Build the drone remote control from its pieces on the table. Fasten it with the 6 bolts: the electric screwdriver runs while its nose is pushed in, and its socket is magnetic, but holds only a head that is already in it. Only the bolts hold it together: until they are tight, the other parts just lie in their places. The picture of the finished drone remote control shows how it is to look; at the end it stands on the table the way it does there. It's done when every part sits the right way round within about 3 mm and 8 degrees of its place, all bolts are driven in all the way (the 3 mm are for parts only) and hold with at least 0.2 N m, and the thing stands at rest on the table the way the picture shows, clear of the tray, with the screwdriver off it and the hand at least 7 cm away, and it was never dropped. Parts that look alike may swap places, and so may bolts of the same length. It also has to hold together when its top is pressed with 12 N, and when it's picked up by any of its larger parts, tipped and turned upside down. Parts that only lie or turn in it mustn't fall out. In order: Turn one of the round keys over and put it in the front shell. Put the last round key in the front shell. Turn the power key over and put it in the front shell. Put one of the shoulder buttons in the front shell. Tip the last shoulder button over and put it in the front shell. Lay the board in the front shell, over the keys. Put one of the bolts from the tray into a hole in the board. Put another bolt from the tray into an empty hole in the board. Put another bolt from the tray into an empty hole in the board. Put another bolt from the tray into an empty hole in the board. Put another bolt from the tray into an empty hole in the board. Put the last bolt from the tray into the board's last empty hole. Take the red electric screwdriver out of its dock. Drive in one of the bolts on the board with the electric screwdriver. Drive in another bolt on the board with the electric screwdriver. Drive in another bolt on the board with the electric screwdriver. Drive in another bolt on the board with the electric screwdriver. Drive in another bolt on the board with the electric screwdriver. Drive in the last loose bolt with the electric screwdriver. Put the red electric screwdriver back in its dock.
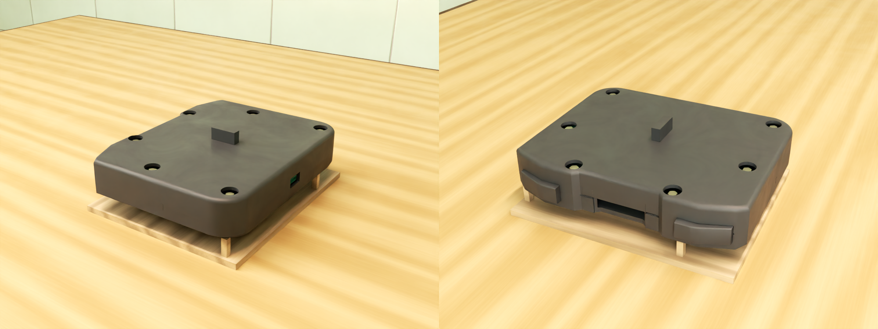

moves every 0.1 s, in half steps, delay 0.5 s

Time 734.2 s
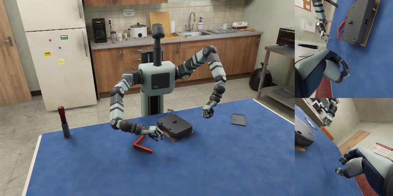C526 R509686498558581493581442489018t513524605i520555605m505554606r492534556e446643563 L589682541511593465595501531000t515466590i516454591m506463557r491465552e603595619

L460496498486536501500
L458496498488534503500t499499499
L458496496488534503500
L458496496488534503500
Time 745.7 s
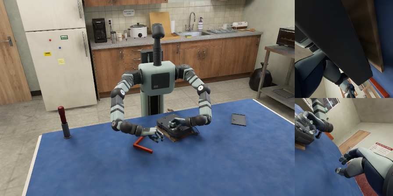C526 R509687498558581492580442489018t513524605i520555605m505554606r492534556e447645563 L527696537415534461542501409003t515471590i515449591m506463557r491465552e592656592

L495450506512500475500t500503500i500497500m500500504r500501503
L497446506515500469500
L500452504513500471500
L500462504510500477500
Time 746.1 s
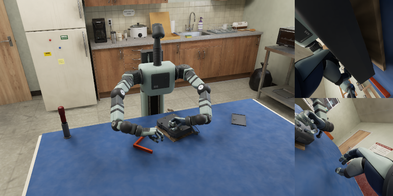C526 R509687498558581492580442489018t513524605i520555605m505554606r492534556e447645563 L527694537415536461542500409004t515472590i515449591m506463557r491465552e592654592

L500476504507500485500m500500501r500500501
L500488504
hold
hold
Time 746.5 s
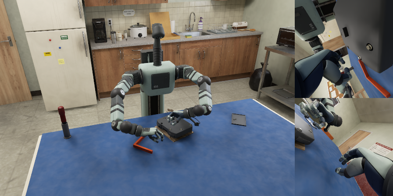C526 R509687498558581492580442489018t513524605i520555605m505554606r492534556e447645563 L527684537424555465542501409008t515475590i515446591m506463561r491466555e591639591

hold
hold
hold
hold
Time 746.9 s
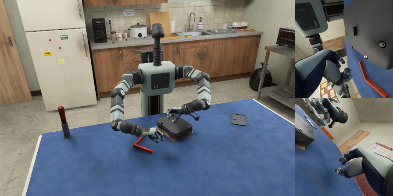C526 R509687498558581492580442489018t513524605i520555605m505554606r492534556e447645563 L527680537430563468542501409008t515475590i515446591m506463562r491466556e588633591

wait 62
L504498504
L515498509500502496500
L531498515503504492500
L552500521505508488500
L570500527507510485500
L581500532508510481500
L589500537508512477500
L593500539508514477500
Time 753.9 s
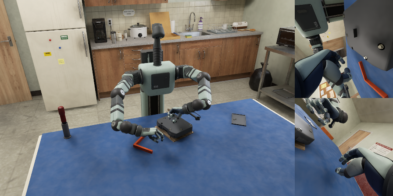C526 R509687498558581492580442489018t513524605i520555605m505554606r492534556e447645563 L529680538431565469541500409008t515475590i515446591m506463562r491466556e589633591

L593500541506512476500
L593504539506512476500
L593508537506512476500
L591510537506512476500
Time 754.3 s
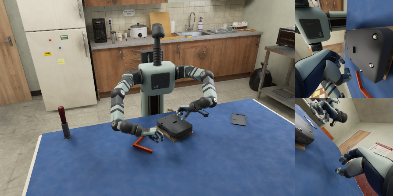C526 R510687498558581492580442489018t513524605i520555605m505554606r492534556e447645563 L545681543438575477535501406008t515475590i515446591m506463562r491466556e595631594

L589508537506512476500e515484515
L591508537504512478500e507472515
L589506535504512478500e499468512
L589508535504512478500
